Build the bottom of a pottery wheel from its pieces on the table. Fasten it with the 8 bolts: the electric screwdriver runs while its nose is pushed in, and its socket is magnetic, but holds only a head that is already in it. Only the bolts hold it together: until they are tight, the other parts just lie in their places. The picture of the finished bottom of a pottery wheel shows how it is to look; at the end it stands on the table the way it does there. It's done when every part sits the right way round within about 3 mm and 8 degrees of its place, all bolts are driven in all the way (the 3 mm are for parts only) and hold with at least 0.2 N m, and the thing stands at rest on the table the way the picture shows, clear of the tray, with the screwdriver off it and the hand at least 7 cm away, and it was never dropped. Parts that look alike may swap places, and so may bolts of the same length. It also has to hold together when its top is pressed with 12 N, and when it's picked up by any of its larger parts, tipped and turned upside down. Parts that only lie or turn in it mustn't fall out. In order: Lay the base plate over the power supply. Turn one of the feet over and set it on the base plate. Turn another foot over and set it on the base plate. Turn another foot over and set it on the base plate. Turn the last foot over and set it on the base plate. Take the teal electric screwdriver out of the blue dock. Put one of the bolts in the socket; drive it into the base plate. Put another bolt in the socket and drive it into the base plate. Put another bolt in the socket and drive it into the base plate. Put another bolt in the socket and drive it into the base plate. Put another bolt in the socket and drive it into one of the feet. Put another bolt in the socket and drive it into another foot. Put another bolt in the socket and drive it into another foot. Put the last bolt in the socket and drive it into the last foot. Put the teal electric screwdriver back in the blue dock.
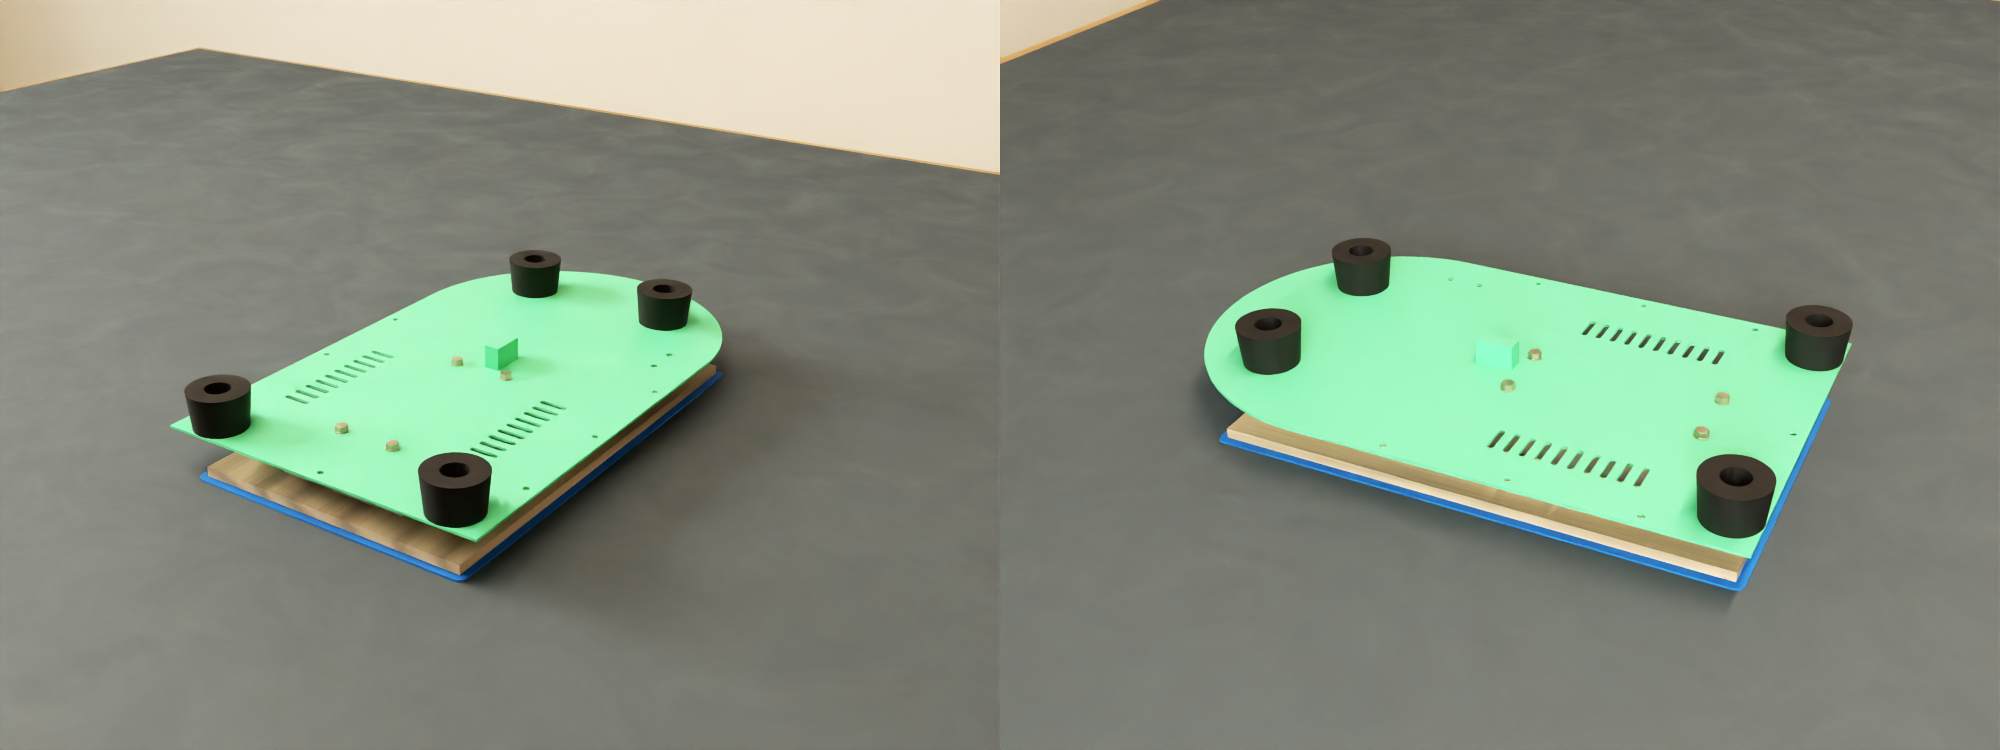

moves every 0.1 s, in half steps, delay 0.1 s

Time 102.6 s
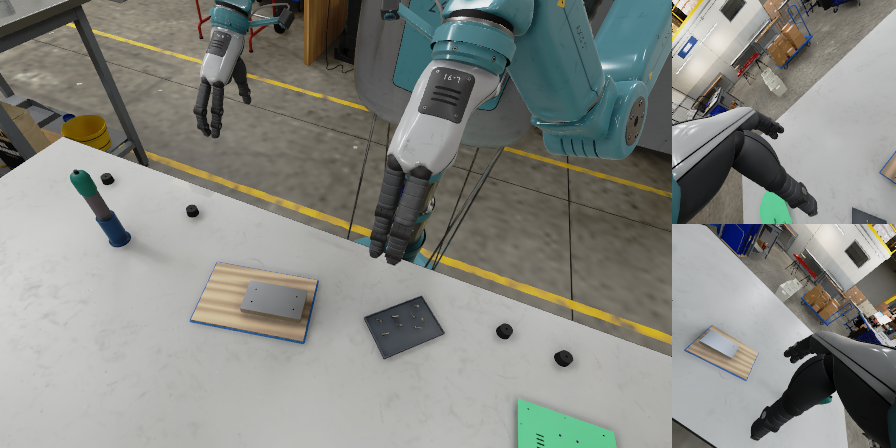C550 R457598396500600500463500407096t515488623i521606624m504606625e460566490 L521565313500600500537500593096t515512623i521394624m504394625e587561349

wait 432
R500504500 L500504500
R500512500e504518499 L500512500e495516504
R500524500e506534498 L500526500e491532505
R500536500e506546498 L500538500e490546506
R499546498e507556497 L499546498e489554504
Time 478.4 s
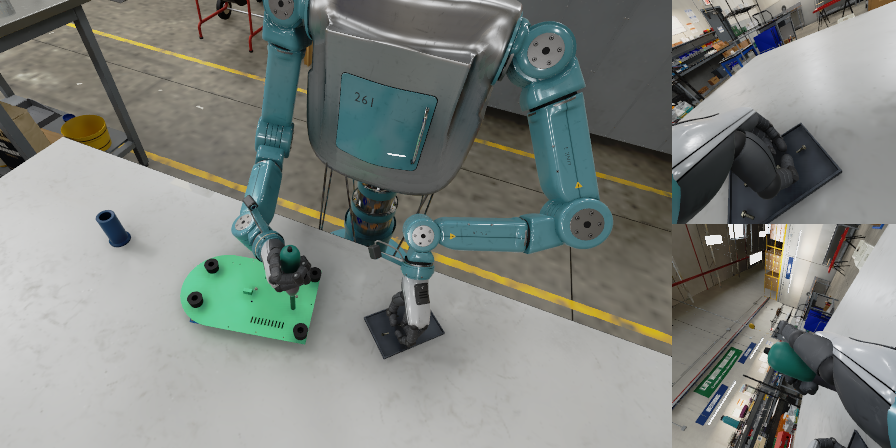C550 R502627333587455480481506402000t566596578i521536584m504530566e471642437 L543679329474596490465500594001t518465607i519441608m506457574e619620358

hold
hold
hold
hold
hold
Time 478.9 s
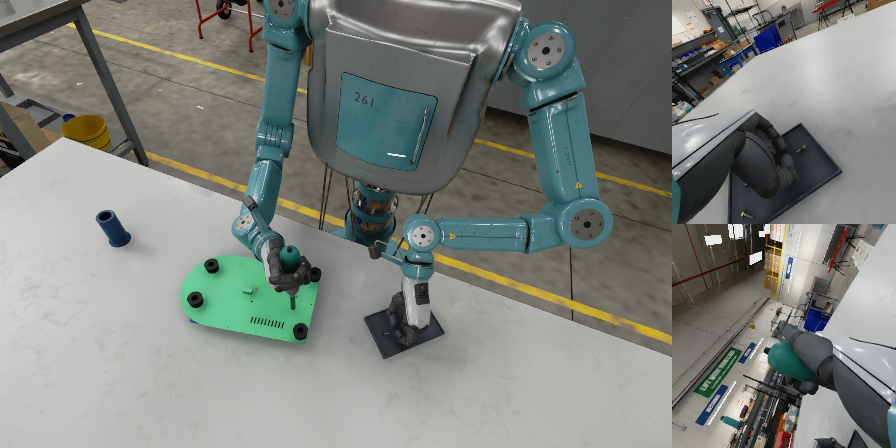C550 R502627333587455480481507402000t566596578i521536584m504530566e471642437 L543679329474596490465500594001t518465607i519441608m506457574e619620358

R500504500e523504498
hold
L499500498
R498506501
hold
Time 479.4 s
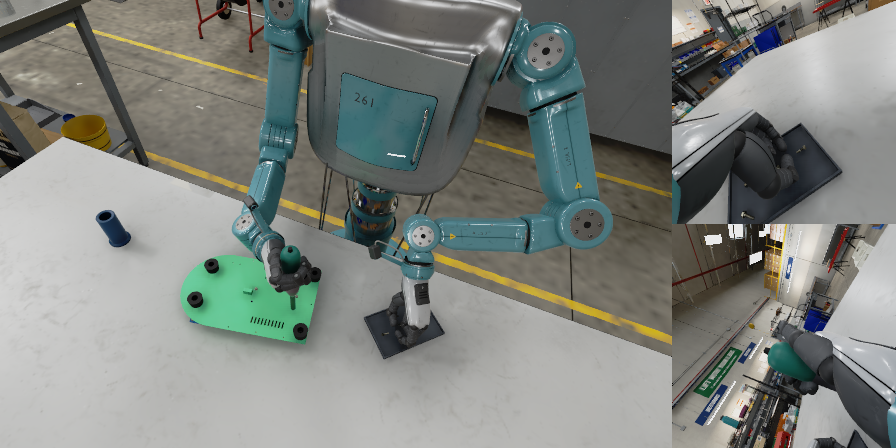C550 R502627333587455480481506402000t566596578i521536584m504530566e473642437 L543679328474596490465500594001t518465607i519441608m506457574e619620358

hold
hold
hold
R497506499
hold
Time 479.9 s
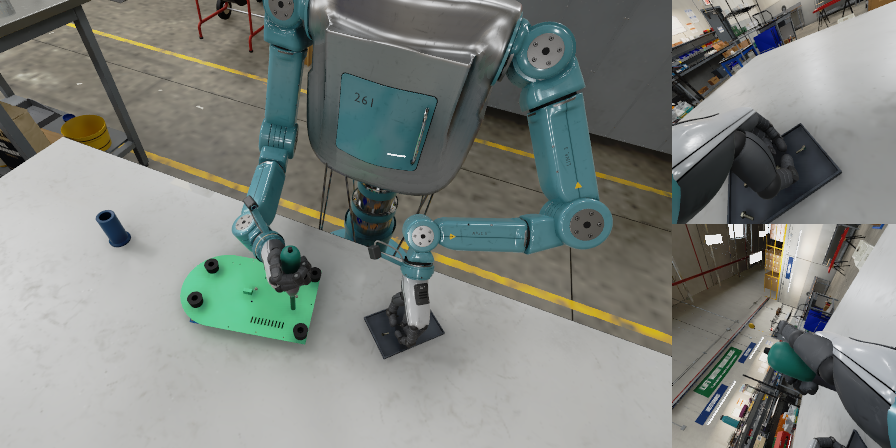C550 R502627333587456480481506402000t566596578i521536584m504530566e473642437 L543679328474596490465500594001t518465607i519441608m506457574e619620358

hold
hold
hold
R498506501
hold
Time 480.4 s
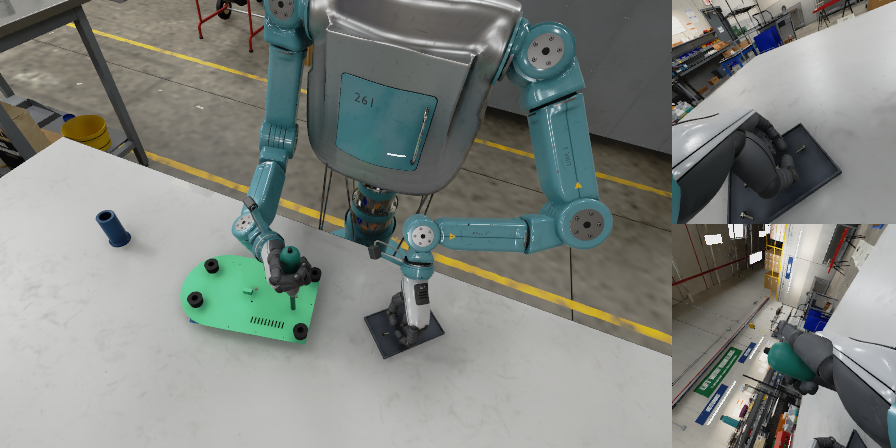C550 R502628333587455480481506402000t566596578i521536584m504530566e473642437 L543679328474596490465500594001t518465607i519441608m506457574e619620358

hold
hold
R497506499
hold
hold
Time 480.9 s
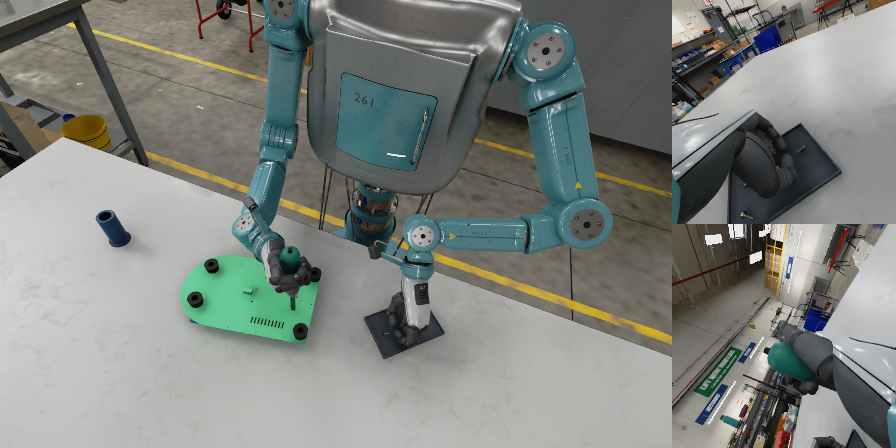C550 R502628333587455480481506402000t566596578i521536584m504530566e473642437 L543679328474596490465500594001t518465607i519441608m506457574e619620358

hold
hold
R497506499
hold
hold
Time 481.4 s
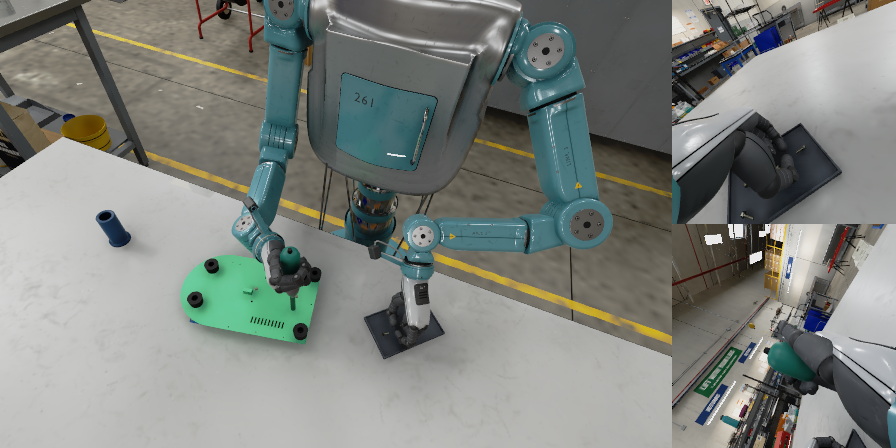C550 R502628333587455480481506402000t566596578i521536584m504530566e473642437 L543679328474596490465500594001t518465607i519441608m506457574e619620358

R498506501
hold
hold
hold
R499506498
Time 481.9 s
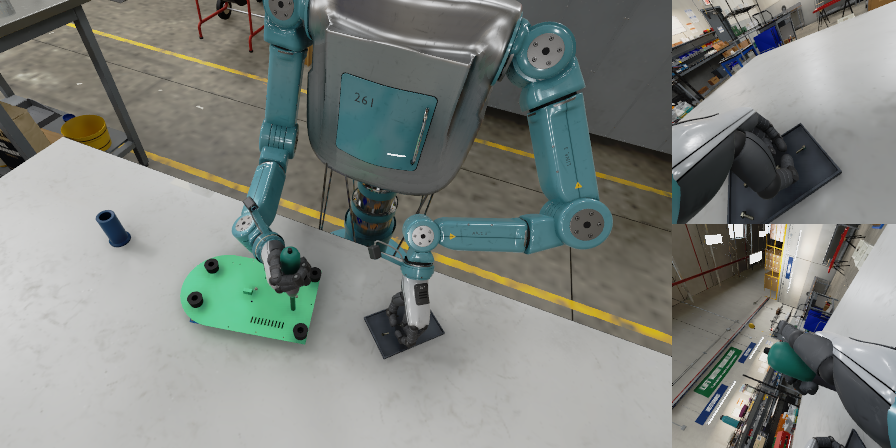C550 R502628333587455480481506402000t566596578i521536584m504530566e473642437 L543679328474596490465500594001t518465607i519441608m506457574e619620358

hold
hold
R498506501
hold
hold
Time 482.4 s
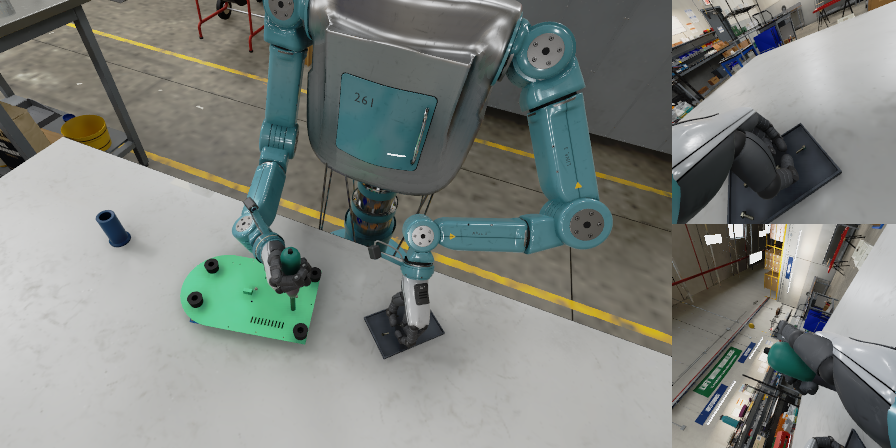C550 R502628333587456480481506402000t566596578i521536584m504530566e474642437 L543679328474596490465500594001t518465607i519441608m506457574e619620358

R497506499
hold
R497506499
Ri501501487
Ri501501487
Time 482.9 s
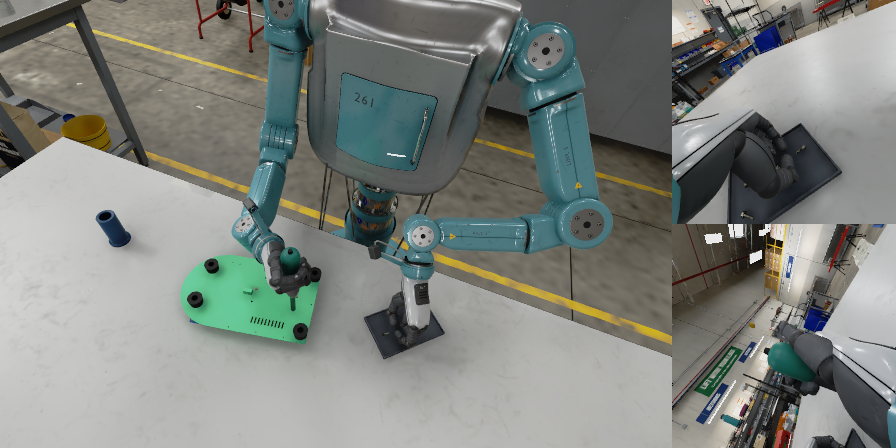C550 R502629333587455480481506402000t566596578i521535583m505529565e473642436 L543679328474596490465500594001t518465607i519441608m506457574e619620358

R498506501
hold
hold
hold
hold
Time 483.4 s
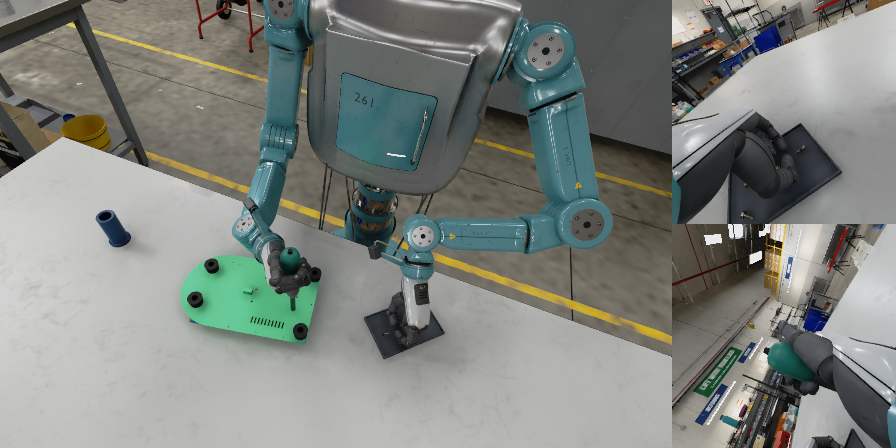C550 R502629333587456480481506402000t566596578i521534583m505529565e474642437 L543679328474596490465500594001t518465607i519441608m506457574e619620358

hold
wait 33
L497500499
L492502497501502497500
L490502495
L490504495500504500500
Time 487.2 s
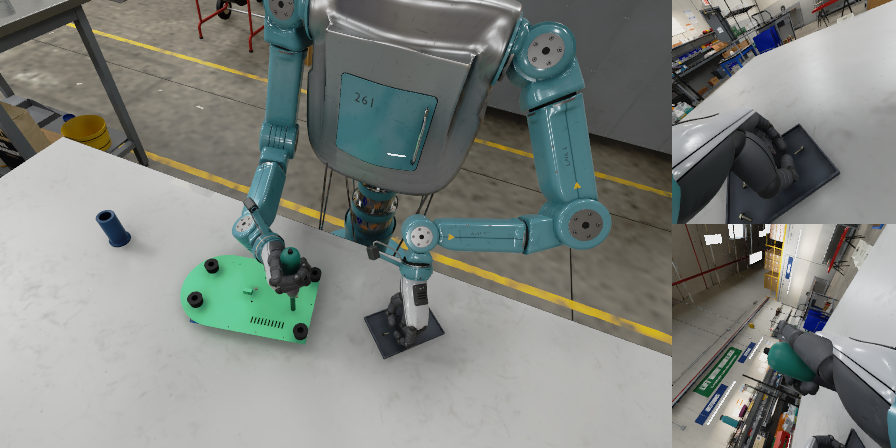C550 R502629333587456480481506402000t566596578i521534583m505529565e474642437 L542679328475596491466500594001t518465607i519441608m506457574e617620358

L490504495
L490504495500504500500e491496493
L488502496
L490504495500502500500
L493506498
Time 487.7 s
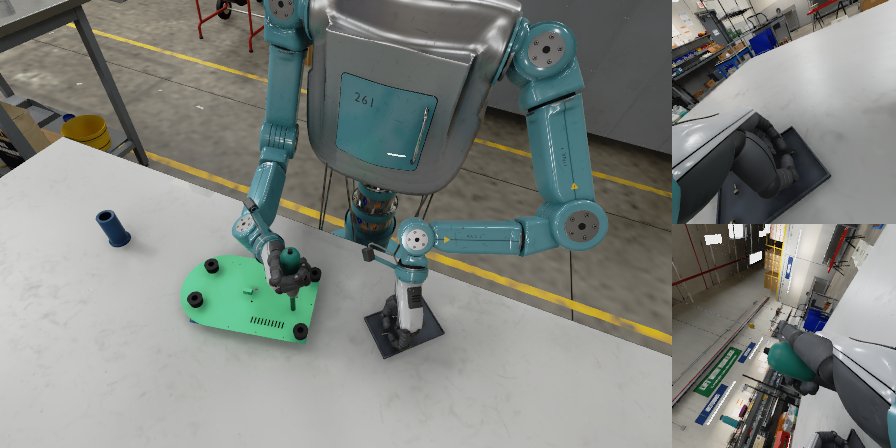C550 R502629333587456480481506402000t566596578i521534583m505529565e474642437 L539680327474596491469500595001t518465607i519441608m506457574e615620357

L497508497
L497508499
hold
L500504500
L500506500
L500500500
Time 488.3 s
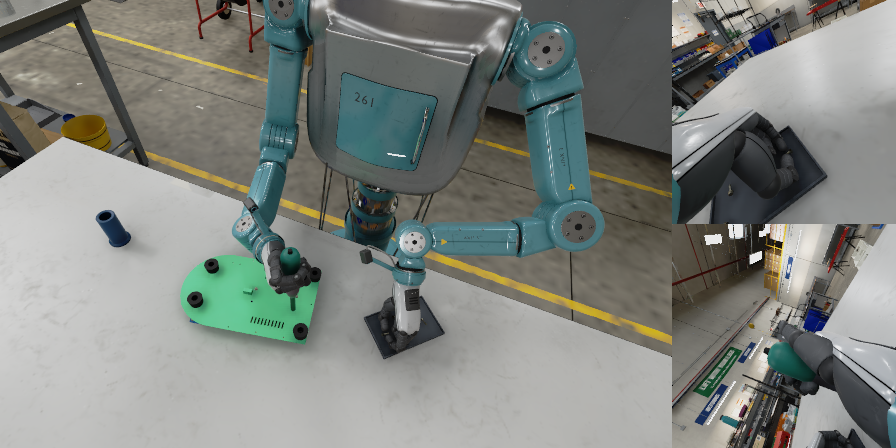C550 R502629333587456480481506402000t566596578i521534583m505529565e474642437 L539681327474596491469500595001t518465606i519442608m506457574e615620357

Li499500500
hold
R498506501
hold
hold
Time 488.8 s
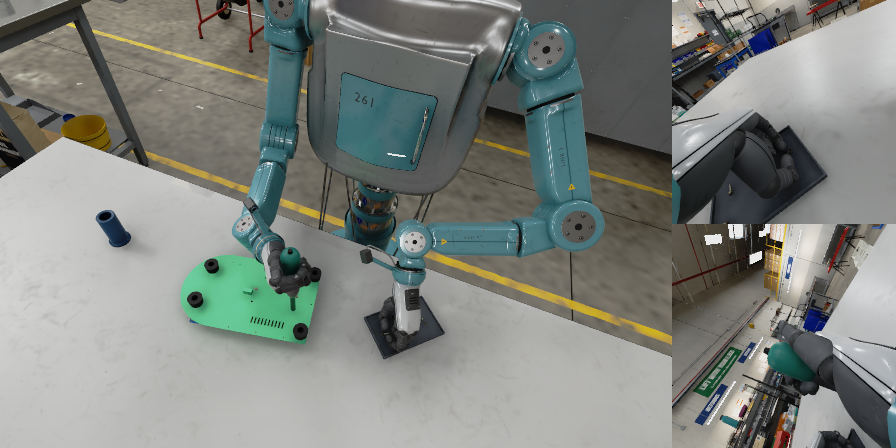C550 R502629333587456480481506402000t566596578i521534583m505529565e474642437 L539681327474596491469500595001t518465606i518441608m506457574e615620357

hold
hold
Lt499499500i500502500
Lt500496500i501505500
Li501505500
Li501505500
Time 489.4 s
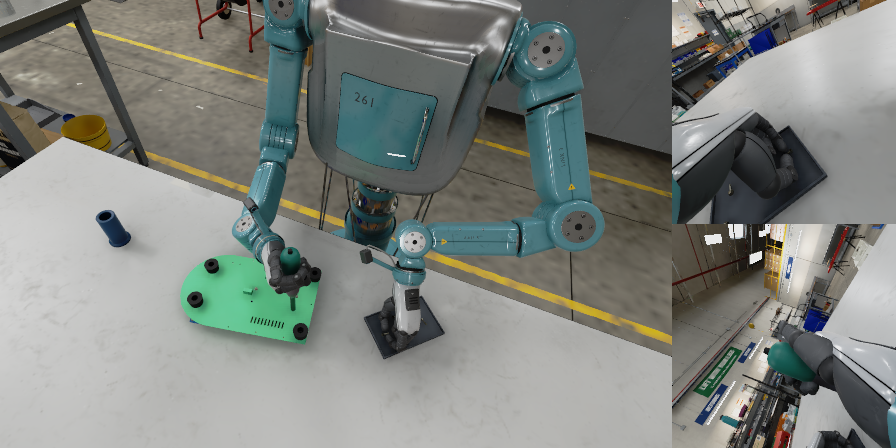C550 R502629333587456480481506402000t566596578i521534583m505529565e474642437 L539681327474596491469500595000t518463606i519444608m506457574e615620357

Lt500497500i500504500
L500494500t500497500
Lt500496500i500501500
L499504498t500500499i500502498m500500499
Lm500500498
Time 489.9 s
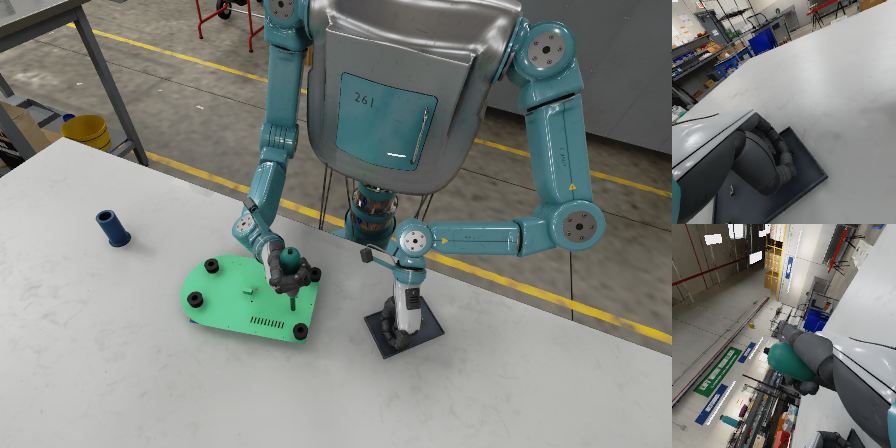C550 R502629333587456480481506402000t566596578i521534583m505529565e474642437 L539681327474596491469500595000t518460607i519447609m506457574e615620357

hold
Lm500500498
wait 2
Lm500500499
hold
L500500500
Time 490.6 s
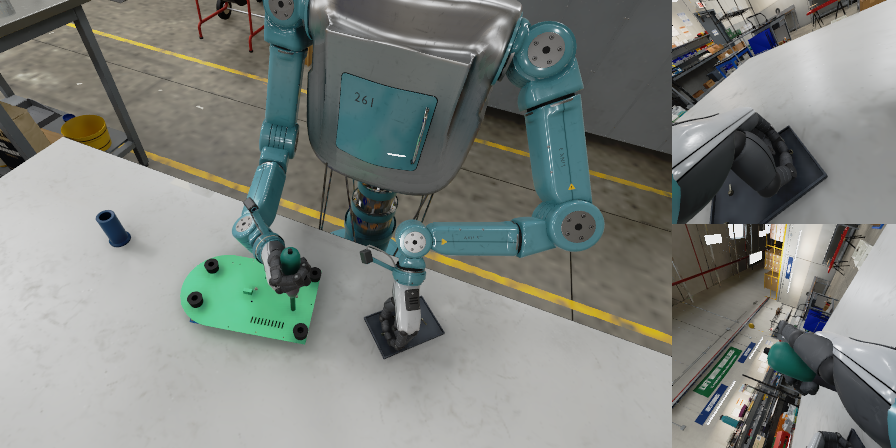C550 R502629333587456480481506402000t566596578i521534583m505529565e474642437 L539681327474596491469500595000t518461606i519448608m506456571e615620357

hold
hold
Lt500499499i500501500
hold
R497504499 L499498498
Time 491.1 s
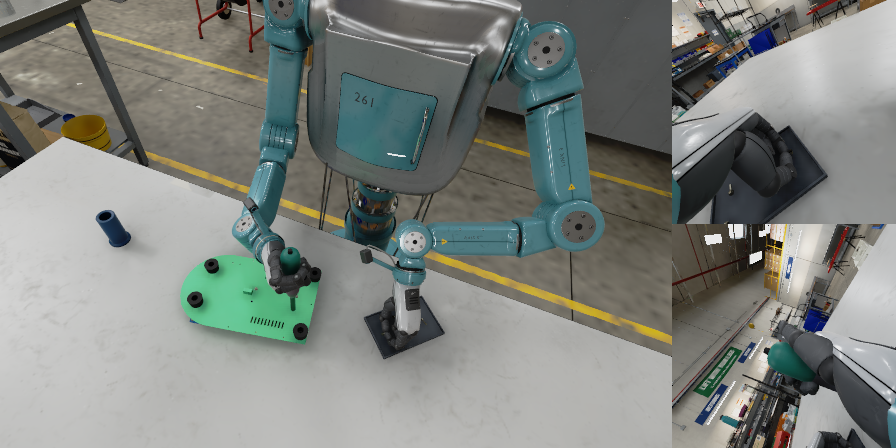C550 R502629333587456480481506402000t566596578i521534583m505529565e474642437 L539681327474596491469500595000t518461606i519448608m506456570e615620357

R497500499 L499496498
R498494501 L497488499
R498488501 L496480500501502502500
R498480501 L486472497500504511500
R498468501 L473464491502508521500
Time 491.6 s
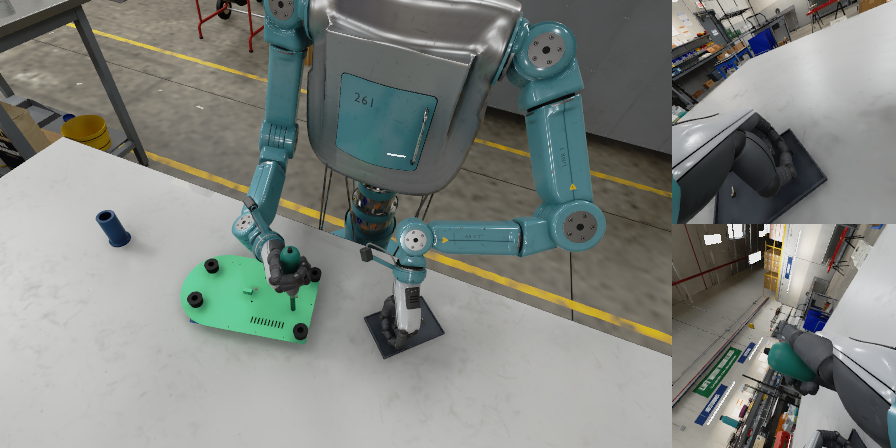C550 R502627333587455480481507402000t566596578i521534583m504529565e473642437 L538678326473596492470500595000t518461606i519448608m506456570e616619356

R502460499e481498501 L456460487502512533500
R506452498e468494500 L442458482502518544500
R513440495500494500500 L433458481503522552500
R524430489501490502500 L433458483503522557500e522490500
R534420483501488502500 L439460487503522559500
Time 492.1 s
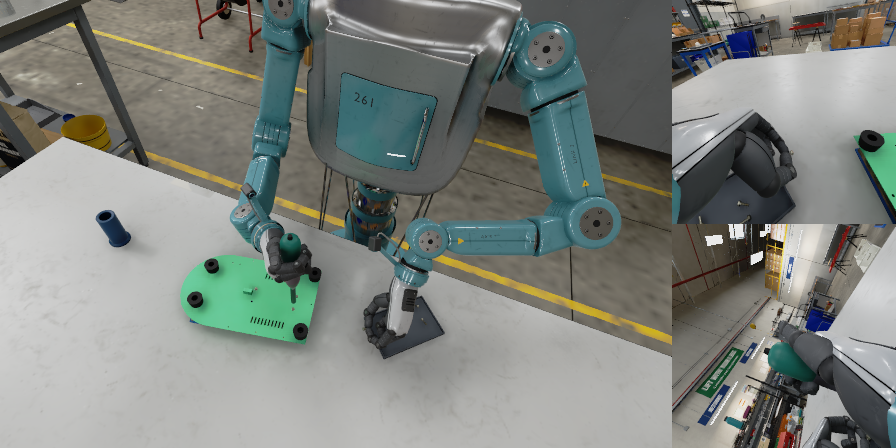C550 R504612332588455483484506401000t566596578i521534583m504529565e466640435 L521666323436577502489488599000t518461606i519448608m506456570e620616356

R543416479500486500500e466476451 L444460489503522559500
R548414479500484500500 L452460493504524561500
R545412478501482502500 L460460496504524561500
R545412476501482502500 L471464498503522559500
R546412476501484502500 L482466498503522559500
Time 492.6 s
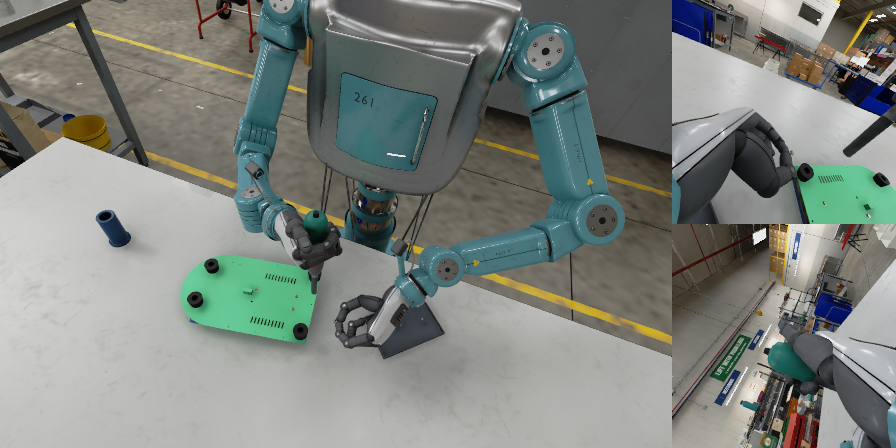C550 R516590326589455497500506400000t566596578i521534583m504529565e459632420 L508653321408533521517486598000t518461606i519448608m506456570e622620360

R545418478500484500500e485452433 L497466499503522559500i500501499
R542424482498486501500 L508464499503522559500
R533440485501490502500 L515466499504522556500
R524458489501492502500 L518468497503520552500
R510478494 L518472497503516542500
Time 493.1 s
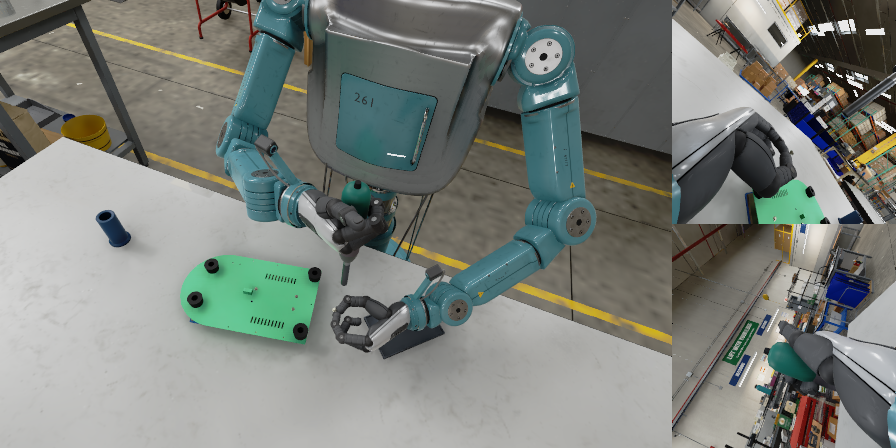C550 R526572322589454507511506401000t566596578i521534583m504529565e457622405 L510643321409485540540498592000t518461606i519449608m506456570e615627365

L513478499502510527500
L506486500499506515500
L503494501
R502500499
hold
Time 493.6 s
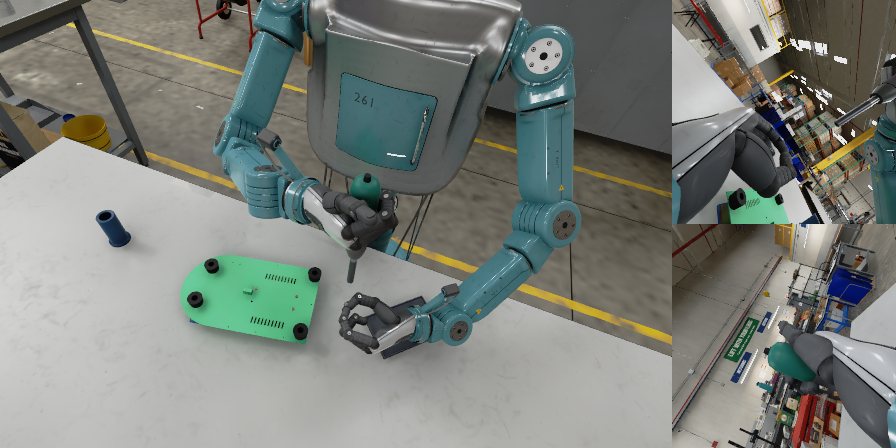C550 R526571322589454508512506401000t566596578i521534583m504529565e457621405 L512639321415473544545504589000t518461606i519449608m506456570e612628365

L501502502501500502500
hold
L500500500
hold
hold
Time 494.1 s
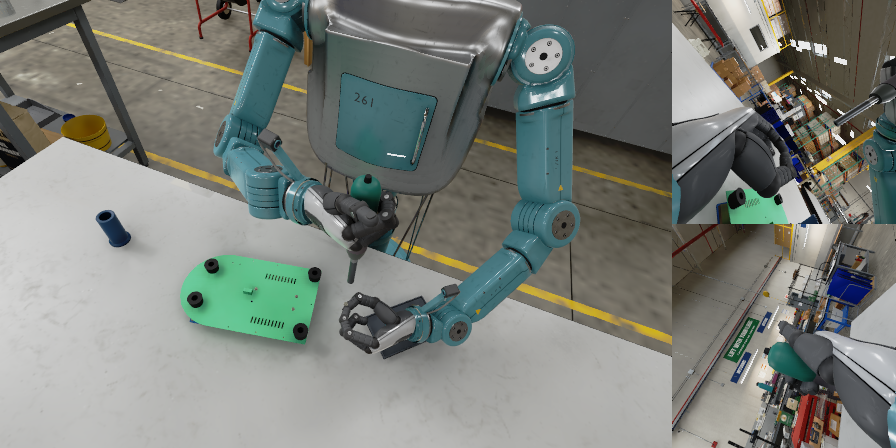C550 R527571322589454508512506401000t566596578i521534583m504529565e458621405 L512639321415472544545504589000t518461606i519449608m506456570e612628365

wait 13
Li500501500
hold
hold
hold
hold
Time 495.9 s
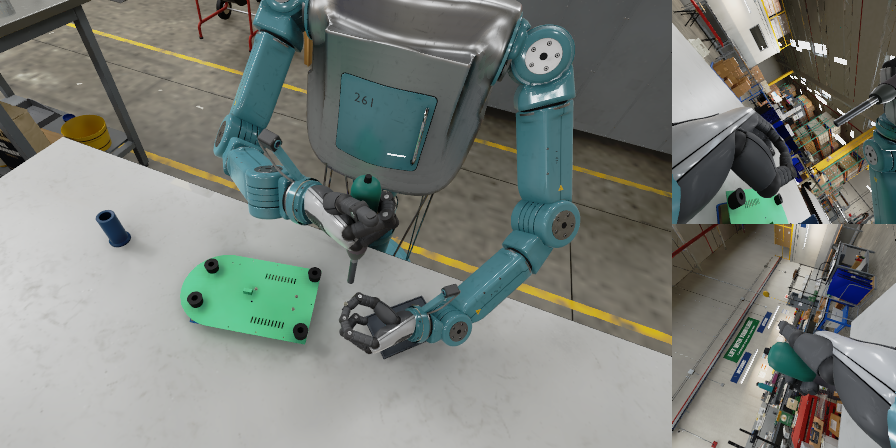C550 R527571322589454508512506401000t566596578i521534583m504529565e458621405 L512639321415472544545504589000t518461606i519449608m506456570e612628365

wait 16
R500506500 L498500501502500499500
R500516500 L498500501504500500500
R498528501 L500502500506500500500
R497536499 L501502502508498499500
R499542498 L501502502506498500500
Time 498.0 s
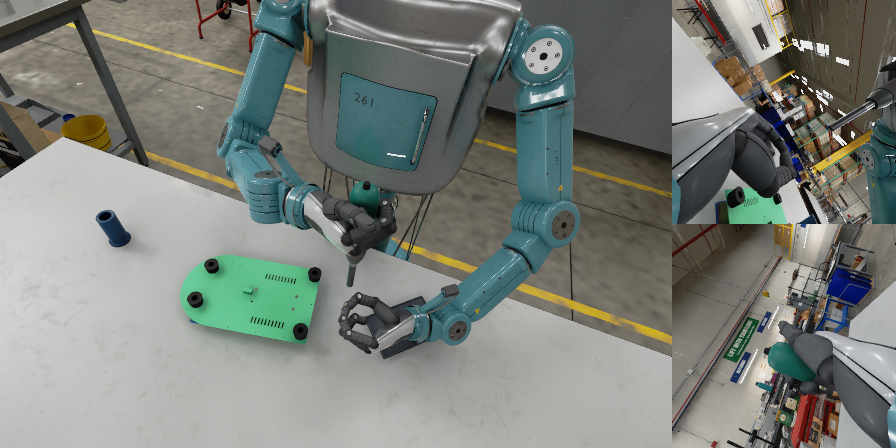C550 R526577322589454507512506401000t566596578i521534583m504529565e460624407 L512639322414470543545500590000t518461606i519449608m506456570e613628366

R501542497 L500500500505500502500
R501536497501502502500 L500500500503500501500
R500528500
R501520502
R502512499
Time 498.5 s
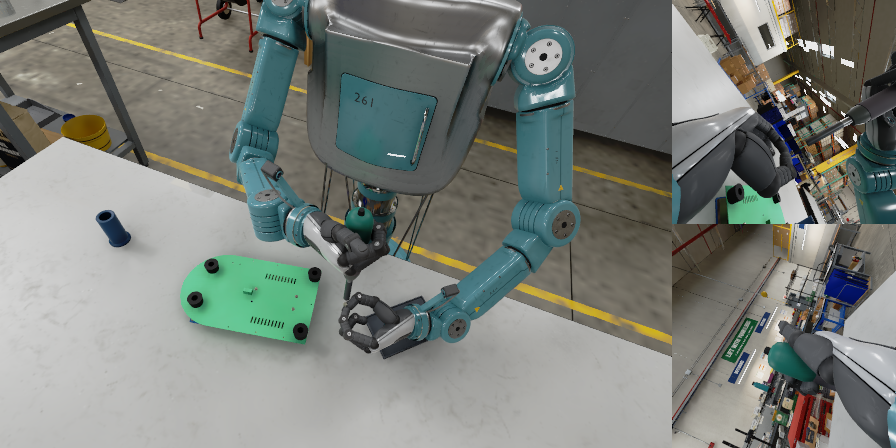C550 R526586321589455507511507401000t566596578i521534583m504529565e464628410 L512639322415469542544498590000t518461606i519449608m506456570e613629366

R502504499
hold
hold
hold
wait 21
L500496500
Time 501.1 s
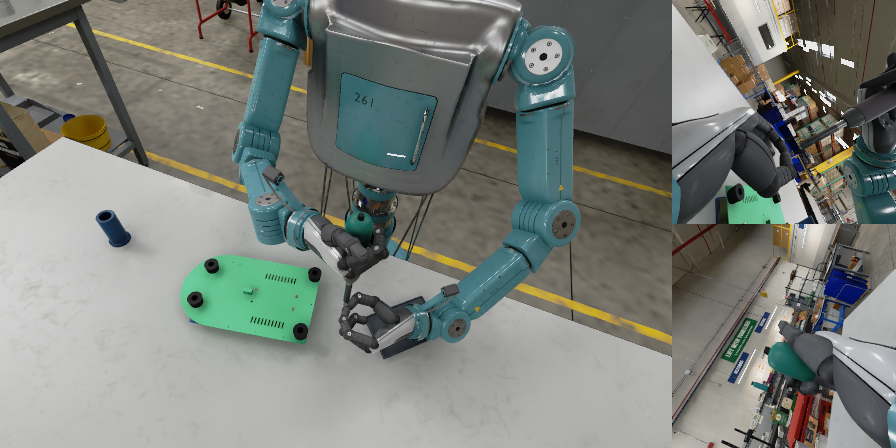C550 R526587321589455507511507401000t566596578i521534583m504529565e464628410 L512639322415469542544498590000t518461606i519449608m506456570e613629366

L499492498502500499500i500501499
L499490498502498499500
L502490499
L503488501503498501500
L500492500
